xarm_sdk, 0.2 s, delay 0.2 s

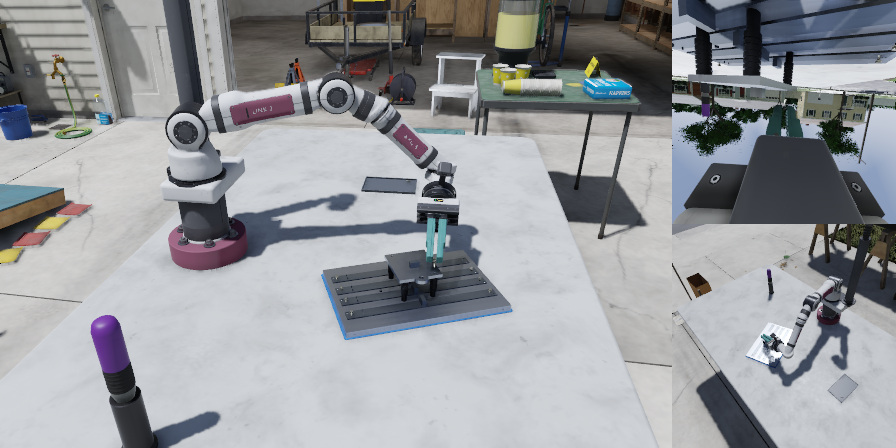R 500 -106 857, 0 -96 -29, 100 0 1, 6. Camera 501 -946 1355, -19 87 -46, 98 20 -3
arm.set_servo_cartesian([500.1, -106.4, 856.9, 178.7, 73.0, 88.7])
arm.set_gripper_position(63)

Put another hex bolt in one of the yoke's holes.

arm.set_servo_cartesian([500.0, -106.4, 851.8, 178.5, 73.2, 88.6])
arm.set_gripper_position(0)
